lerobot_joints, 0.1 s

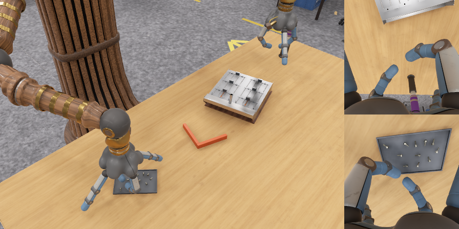R joints 52 66 -93 77 67 -82 31, 745 -378 795, -1 0 -100, 100 -5 -1, 12, tips 0 -16 163, 146 0 158, 0 16 163, -146 0 157. L joints 62 71 -81 85 70 -97 67, 720 496 952, 0 1 -100, -69 -73 -1, 29, tips 0 24 163, 145 0 158, 0 -24 163, -146 0 158. Torso joints 362. Base. Camera 1260 -659 1630, -53 51 -68, 69 72 0
{"right_j1.pos": 51.8, "right_j2.pos": 66.1, "right_j3.pos": -93.3, "right_j4.pos": 77.2, "right_j5.pos": 67.4, "right_j6.pos": -81.8, "right_j7.pos": 30.7, "right_grip.pos": 6, "right_thumb_x.pos": 0.0, "right_thumb_y.pos": -15.8, "right_thumb_z.pos": 162.6, "right_index_x.pos": 145.5, "right_index_y.pos": -0.1, "right_index_z.pos": 157.8, "right_middle_x.pos": 0.0, "right_middle_y.pos": 16.2, "right_middle_z.pos": 162.8, "right_ring_x.pos": -146.2, "right_ring_y.pos": -0.1, "right_ring_z.pos": 157.4, "left_j1.pos": 62.2, "left_j2.pos": 71.2, "left_j3.pos": -81.0, "left_j4.pos": 85.3, "left_j5.pos": 69.6, "left_j6.pos": -97.0, "left_j7.pos": 66.9, "left_grip.pos": 15, "left_thumb_x.pos": 0.0, "left_thumb_y.pos": 24.2, "left_thumb_z.pos": 162.6, "left_index_x.pos": 145.5, "left_index_y.pos": 0.0, "left_index_z.pos": 157.9, "left_middle_x.pos": 0.1, "left_middle_y.pos": -24.3, "left_middle_z.pos": 162.7, "left_ring_x.pos": -145.6, "left_ring_y.pos": 0.0, "left_ring_z.pos": 157.8, "t1.pos": 362.0, "forward.pos": 0.0, "left.pos": 0.0, "turn_left.pos": 0.0}

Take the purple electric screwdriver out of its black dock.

{"right_j1.pos": 51.7, "right_j2.pos": 66.1, "right_j3.pos": -93.3, "right_j4.pos": 77.4, "right_j5.pos": 67.0, "right_j6.pos": -81.9, "right_j7.pos": 31.4, "right_grip.pos": 6, "right_thumb_x.pos": 0.0, "right_thumb_y.pos": -15.9, "right_thumb_z.pos": 162.6, "right_index_x.pos": 145.4, "right_index_y.pos": -0.1, "right_index_z.pos": 157.9, "right_middle_x.pos": 0.0, "right_middle_y.pos": 16.4, "right_middle_z.pos": 163.0, "right_ring_x.pos": -146.3, "right_ring_y.pos": -0.1, "right_ring_z.pos": 157.6, "left_j1.pos": 64.8, "left_j2.pos": 72.3, "left_j3.pos": -80.2, "left_j4.pos": 84.3, "left_j5.pos": 70.5, "left_j6.pos": -97.6, "left_j7.pos": 68.2, "left_grip.pos": 15, "left_thumb_x.pos": 0.0, "left_thumb_y.pos": 24.3, "left_thumb_z.pos": 162.7, "left_index_x.pos": 144.9, "left_index_y.pos": 0.0, "left_index_z.pos": 158.0, "left_middle_x.pos": 0.1, "left_middle_y.pos": -24.5, "left_middle_z.pos": 162.6, "left_ring_x.pos": -145.3, "left_ring_y.pos": 0.0, "left_ring_z.pos": 158.2, "t1.pos": 360.2, "forward.pos": 0.0, "left.pos": 0.0, "turn_left.pos": 0.0}
